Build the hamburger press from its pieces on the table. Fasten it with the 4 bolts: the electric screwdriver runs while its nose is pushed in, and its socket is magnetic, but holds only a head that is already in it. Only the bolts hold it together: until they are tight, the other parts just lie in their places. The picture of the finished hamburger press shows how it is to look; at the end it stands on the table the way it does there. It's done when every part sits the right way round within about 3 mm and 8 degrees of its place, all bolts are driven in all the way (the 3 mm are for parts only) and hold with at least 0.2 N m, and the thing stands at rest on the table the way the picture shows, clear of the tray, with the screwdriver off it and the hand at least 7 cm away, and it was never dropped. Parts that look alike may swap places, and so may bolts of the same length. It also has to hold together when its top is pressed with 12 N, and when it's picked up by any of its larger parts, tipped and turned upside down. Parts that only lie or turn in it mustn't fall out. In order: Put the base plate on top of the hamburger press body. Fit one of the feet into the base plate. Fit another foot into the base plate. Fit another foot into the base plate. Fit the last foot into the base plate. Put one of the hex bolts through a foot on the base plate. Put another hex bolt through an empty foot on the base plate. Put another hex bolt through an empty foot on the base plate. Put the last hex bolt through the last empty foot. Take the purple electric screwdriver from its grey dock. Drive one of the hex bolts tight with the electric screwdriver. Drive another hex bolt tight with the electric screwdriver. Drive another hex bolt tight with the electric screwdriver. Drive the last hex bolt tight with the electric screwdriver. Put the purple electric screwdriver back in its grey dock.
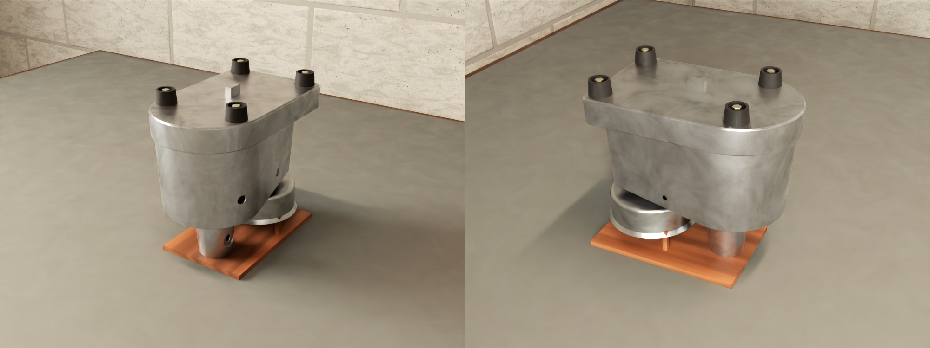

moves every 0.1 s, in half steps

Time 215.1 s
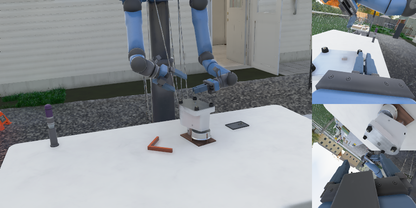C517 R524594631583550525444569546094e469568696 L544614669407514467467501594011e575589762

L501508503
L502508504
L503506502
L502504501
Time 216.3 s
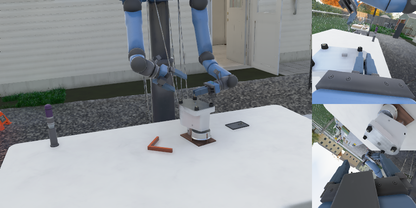C517 R524594631583550525444569546094e469568696 L545618669407514467467501594011e576589762

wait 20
L500502500
L500504500
L500504500
L500506500
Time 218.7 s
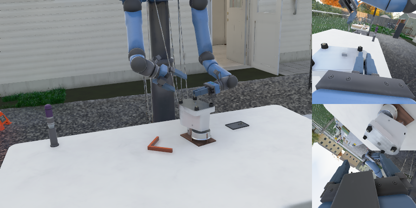C517 R524594631583550525444569546094e469568696 L545618669407514467467501594011e576589761

L500508500
L500508500
hold
hold
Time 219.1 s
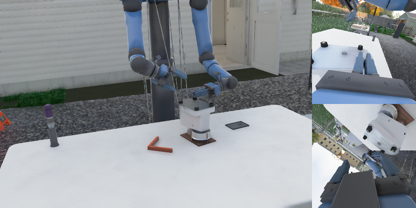C517 R524594631583550525444569546094e469568696 L545620669407515467467501594011e576589761

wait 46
L500498500500500500514
L500498500500500500512
hold
L499500502
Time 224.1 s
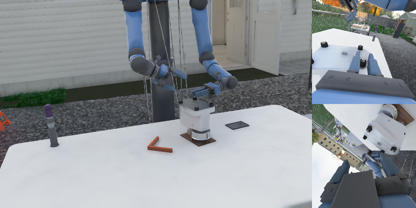C517 R524594631583550525444569546094e469568696 L545620669407515467467501594025e576589761

L499496502
L499480502
L502464501
L505464503495506497500
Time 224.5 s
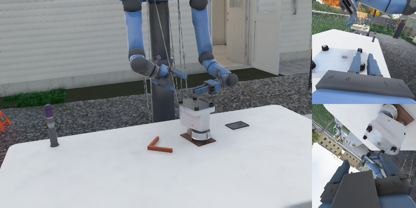C517 R524594631583550525444569546094e469568696 L545615670407515468468501595023e575589762

L509474505487512495500
L521486508476524490500
L531500511466536487500
L537510512462540485500
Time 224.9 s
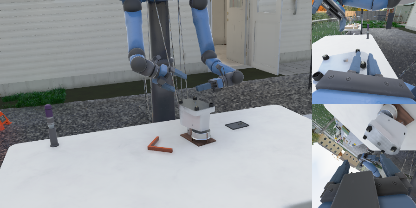C517 R524594631583550525444569546094e469568696 L549613671403517481485520597023e579586755

L539516513461542484500
L539524513461544484500
L541530512462544482500
L541534512462544482500
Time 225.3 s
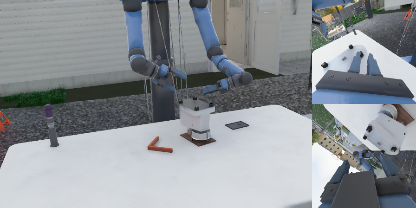C517 R524594631583550525444569546094e469568696 L559619675405529509524550583023e586578741

L541538512461544484500
L544540512461544484500
L544542512462544482500
L544540512463546481500
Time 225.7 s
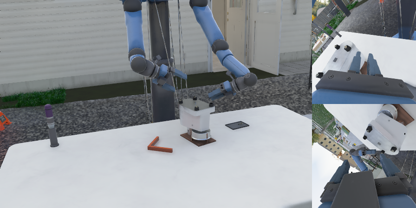C517 R524594631583550525444569546094e469568696 L568628677414544527551565557023e591567727

L546540513463546481500
L546540513463546483500
L546540513463546483500
L549540512463546483500
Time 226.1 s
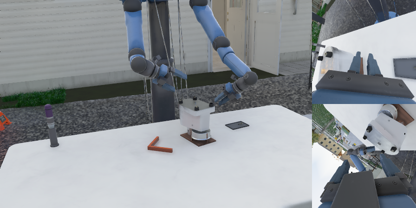C517 R524594631583550525444569546094e469568696 L580638680436566539575566509023e592562722

L549544512463546483500
L548542509464546482500
L548542509464548482500
L548542509465548484500
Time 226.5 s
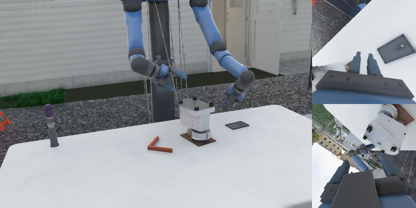C517 R524594631583550525444569546094e469568696 L591647682461584538577552464023e588569729

L548540509465546484500
L549540508465546484500
L547540507463546483500
L547538507463546483500
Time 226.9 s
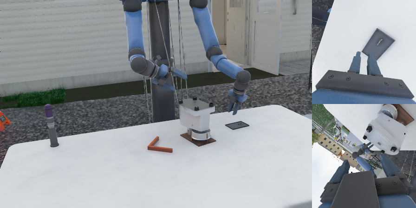C517 R524594631583550525444569546094e469568696 L602656683483596523563528427023e584578740

L545538506465546484500
L540534503470542485500
L533526503473536487500
L524518502480526491500
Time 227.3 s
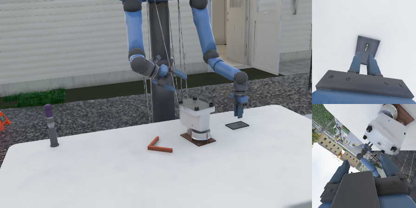C517 R524594631583550525444569546094e469568696 L610663684498600504539505408023e581585752

L515512502488516493500
L507504500
L502502501498502499500
hold
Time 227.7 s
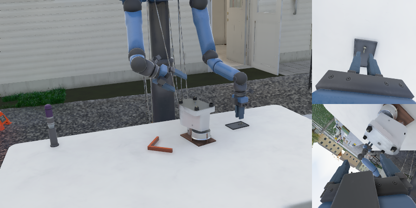C517 R524594631583550525444569546094e469568696 L612664684501600500534500406023e581586755

hold
L498498499
hold
L500498500
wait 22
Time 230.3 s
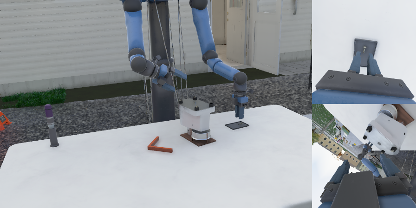C517 R524594631583550525444569546094e469568696 L612664684501600500534500406023e581586755

L502502501500500500493
L511512504
L521522508
L524528510
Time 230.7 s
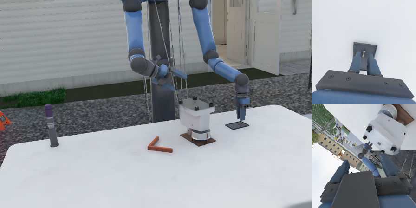C517 R524594631583550525444569546094e469568696 L615667685500600500534500406023e582586755

L524528510
L515526506
L505520503
L502514501
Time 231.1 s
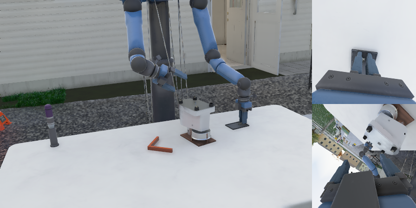C517 R524594631583550525444569546094e469568696 L618673686500600500534500406016e584585753

L502510501
hold
hold
L499500502500500500484
hold
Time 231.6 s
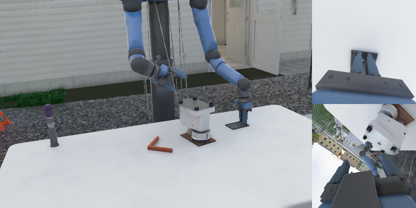C517 R524594631583550525444569546094e469568696 L618674686501600500534500406016e584584752

hold
hold
hold
hold
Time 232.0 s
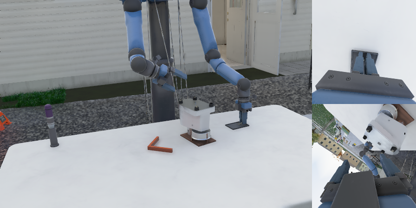C517 R524594631583550525444569546094e469568696 L618674686501600500534500406011e584584752

hold
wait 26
L500492500
L500472500
L497458498502496504500
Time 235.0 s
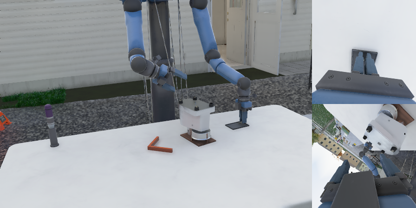C517 R524594631583550525444569546094e469568696 L618671686501600500534500406011e584585754

L489456496509484508500
L482458492516470512500
L472460488525460517500
L467458485530452520500
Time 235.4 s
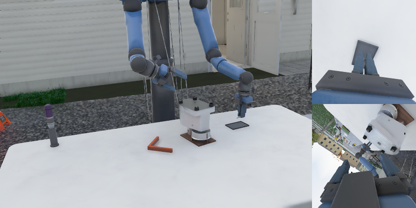C517 R524594631583550525444569546094e469568696 L614662685491599511552514416011e586582748

L463452483530450520500
L460448481530450520500
L458448480532450521500
L456446479531448523500
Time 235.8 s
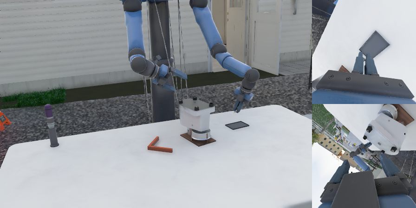C517 R524594631583550525444569546094e469568696 L605651681468591526575541448011e591573735

L456446477529448522500
L457446475530450520500
L457446475532450521500
L458446473532450521500
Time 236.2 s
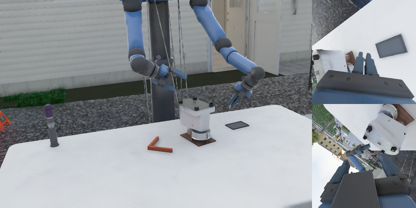C517 R524594631583550525444569546094e469568696 L596640676447580529580558486011e596563725

L459448471530450520500
L458448469530450520500
L458448469531450523500
L459450467533452524500
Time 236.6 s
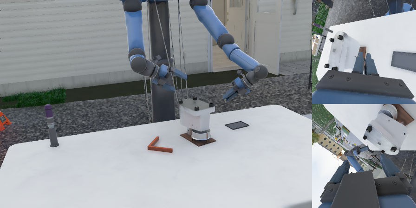C517 R524594631583550525444569546094e469568696 L585627669423561519563569536011e598558722

L460454465534454525500
L462454462534454525500
L466458459534454525500
L466462459536454526500
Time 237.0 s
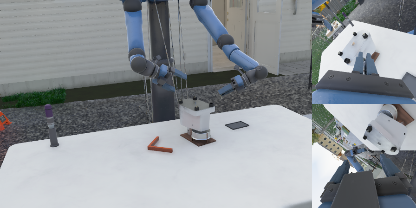C517 R524594631583550525444569546094e469568696 L578618661411544505536565567011e598560723

L465464457536456526500
L465468457536456526500
L467472458535456527500
L467480458535456527500
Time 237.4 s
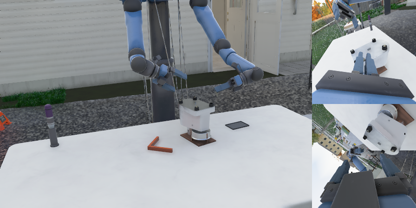C517 R524594631583550525444569546094e469568696 L569610650405525481493542590011e594567729

L469488454536456526500
L471494458536458526500
L475498463534460522500
L480506470528466519500
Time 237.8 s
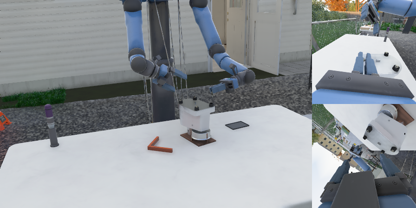C517 R524594631583550525444569546094e469568696 L563608640411516457458512590011e587575737

L488518481518478513500
L493526492510488506500
L498528496
L500524500500498500500
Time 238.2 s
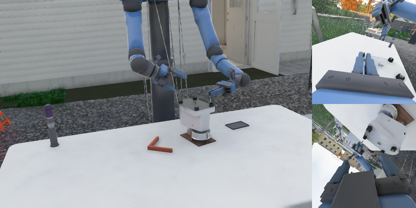C517 R524594631583550525444569546094e469568696 L561613638416515448448500585011e585577738

L500512500
hold
hold
hold
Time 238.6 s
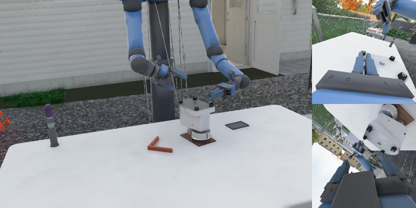C517 R524594631583550525444569546094e469568696 L561614638416514448448501585011e585576737

hold
hold
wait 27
L502502501
L503506499
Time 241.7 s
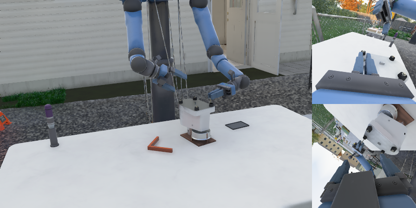C517 R524594631583550525444569546094e469568696 L561614638416515448448501585011e585576737

L503508499
L503506499
L504504500
L504504500
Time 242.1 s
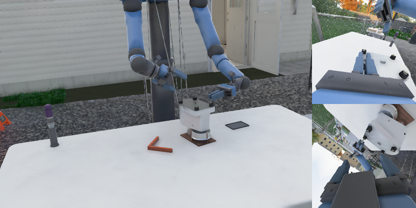C517 R524594631583550525444569546094e469568696 L562616637416514448448501585011e586575736

L502504501
L500504500
L500506500
L500506500
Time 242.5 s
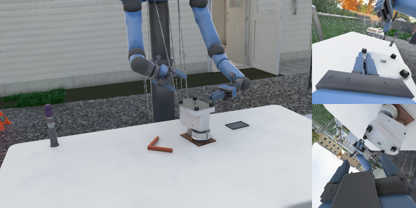C517 R524594631583550525444569546094e469568696 L562617637416514448448501585011e587574735

L500502500
hold
hold
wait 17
L500500500
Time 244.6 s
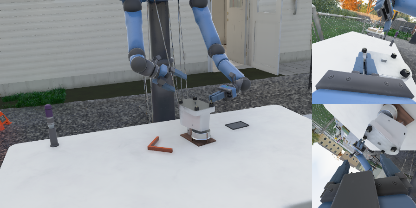C517 R524594631583550525444569546094e469568696 L562618637416515448448501585011e587574735

L500502500
L500504500
L500506500
L500506500
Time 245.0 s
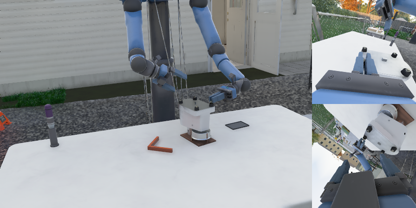C517 R524594631583550525444569546094e469568696 L562619637416515448448501585011e587573734

L500506500
L500506500
hold
hold
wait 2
